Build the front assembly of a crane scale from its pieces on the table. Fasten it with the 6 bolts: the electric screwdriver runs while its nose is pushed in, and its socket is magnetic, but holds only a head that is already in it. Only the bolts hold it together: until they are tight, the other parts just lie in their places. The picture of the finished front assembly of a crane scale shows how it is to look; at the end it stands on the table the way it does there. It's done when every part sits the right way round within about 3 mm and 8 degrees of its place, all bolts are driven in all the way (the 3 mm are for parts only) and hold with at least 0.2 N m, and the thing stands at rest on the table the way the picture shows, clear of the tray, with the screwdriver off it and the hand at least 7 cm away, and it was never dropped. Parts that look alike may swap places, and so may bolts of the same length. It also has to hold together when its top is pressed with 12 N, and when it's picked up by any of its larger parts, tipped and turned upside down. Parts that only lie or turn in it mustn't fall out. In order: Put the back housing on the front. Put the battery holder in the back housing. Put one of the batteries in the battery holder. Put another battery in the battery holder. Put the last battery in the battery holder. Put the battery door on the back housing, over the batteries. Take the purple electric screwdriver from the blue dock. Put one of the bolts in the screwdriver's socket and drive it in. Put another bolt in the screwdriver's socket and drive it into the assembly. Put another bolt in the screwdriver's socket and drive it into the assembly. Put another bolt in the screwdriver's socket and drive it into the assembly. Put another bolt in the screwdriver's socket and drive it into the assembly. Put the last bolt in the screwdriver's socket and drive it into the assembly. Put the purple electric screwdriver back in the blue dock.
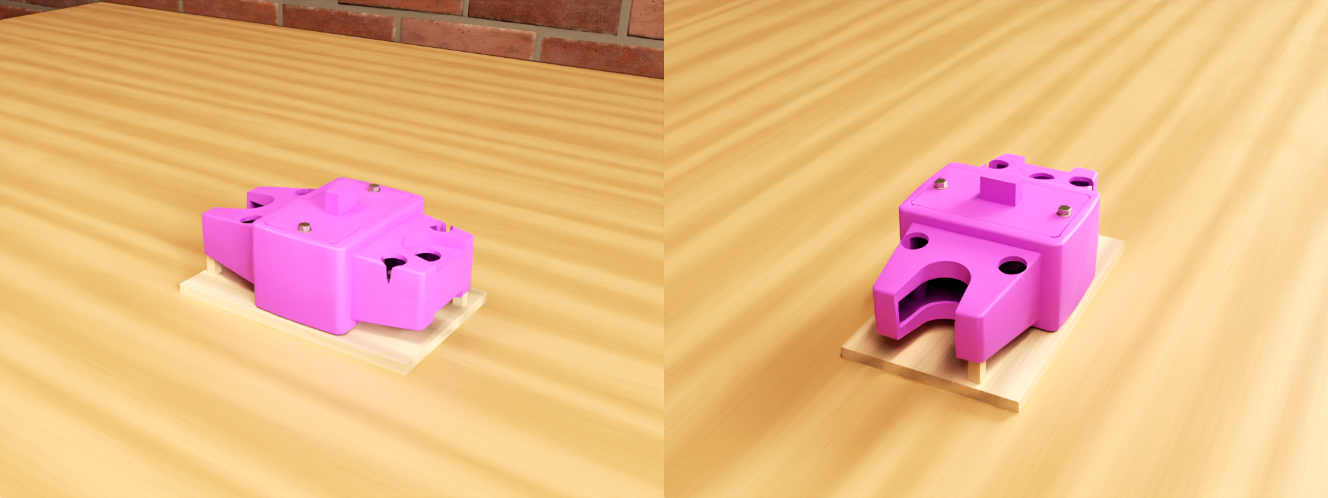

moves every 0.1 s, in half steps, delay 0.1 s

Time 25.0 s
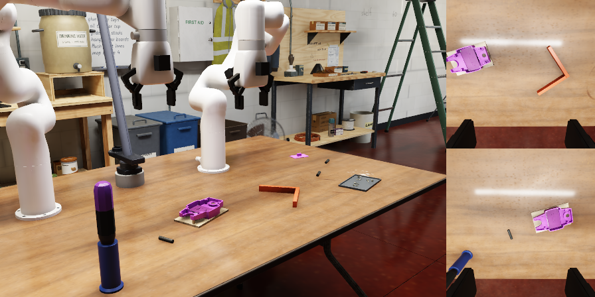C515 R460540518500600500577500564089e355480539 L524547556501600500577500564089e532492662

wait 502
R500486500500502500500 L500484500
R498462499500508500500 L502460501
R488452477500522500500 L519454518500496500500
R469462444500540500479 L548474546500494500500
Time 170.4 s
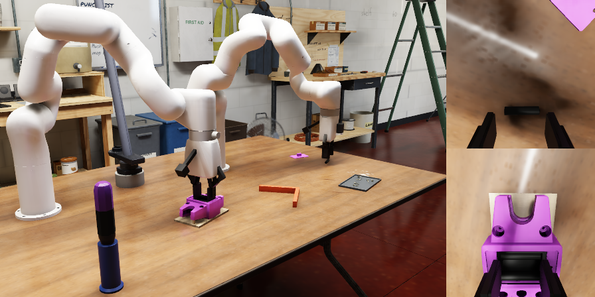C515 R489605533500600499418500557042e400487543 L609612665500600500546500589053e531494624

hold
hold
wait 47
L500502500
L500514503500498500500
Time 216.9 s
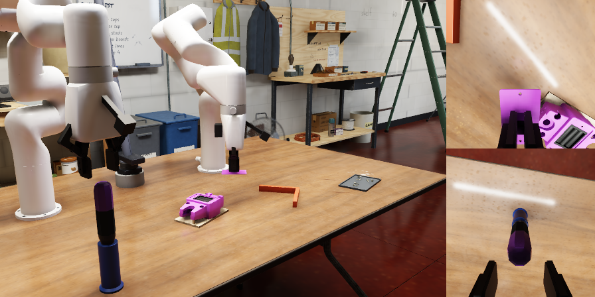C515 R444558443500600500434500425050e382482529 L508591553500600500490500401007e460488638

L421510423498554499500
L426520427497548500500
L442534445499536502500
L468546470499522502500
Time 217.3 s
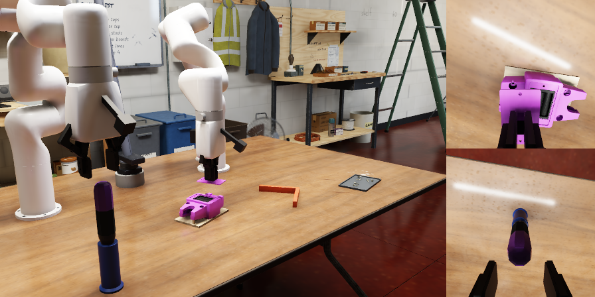C515 R444558443500600500434500425050e381482529 L491593536501600500452500412007e466487629

L492542491499510502500
L503524500
hold
L503502503
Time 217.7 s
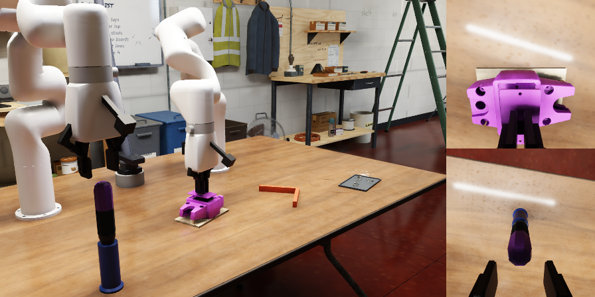C515 R444558443500600500434500425050e382482529 L487600532500600499443499418007e464490623

hold
hold
hold
hold
hold
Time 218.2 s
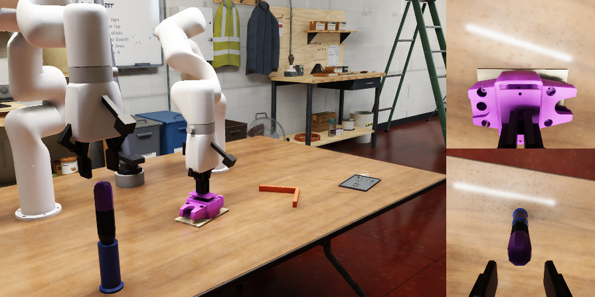C515 R444558443500600500434500425050e382482529 L487600532500600499443499418007e464490624

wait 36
L498506499497498500500
L498514499494498498500
L500516500
L500512500497500500500
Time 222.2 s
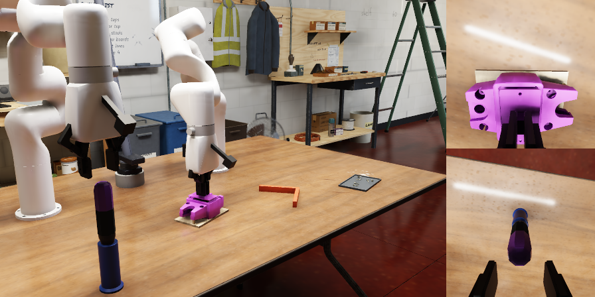C515 R444558443500600500434500425050e382482529 L487602532501600497444498417007e463490623

L502506501
L500504503
hold
L499502504
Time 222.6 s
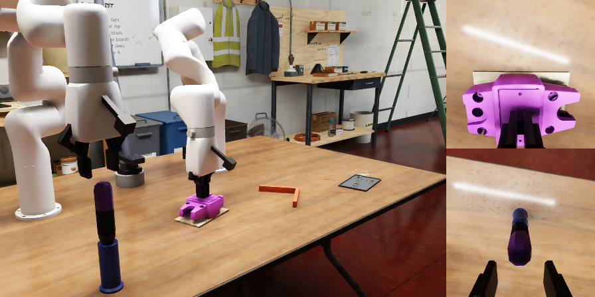C515 R444558443500600500434500425050e382482529 L487603532500600496444497417007e463490623

L499502507
hold
L500502506
hold
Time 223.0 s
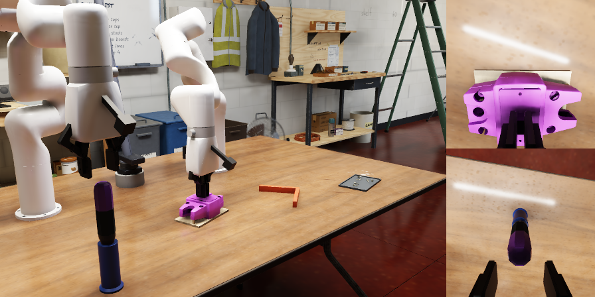C515 R444558443500600500434500425050e382482529 L487603533500600496444497417007e464490624

L500502500504500498500
L500500494507500498500
L500500494506500500500
hold
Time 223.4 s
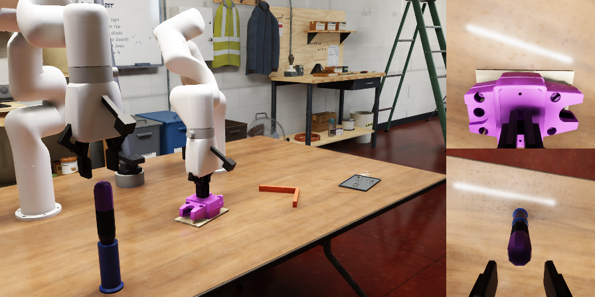C515 R444558443500600500434500425050e382482529 L487603533501600500444500417007e463490623

hold
hold
hold
hold
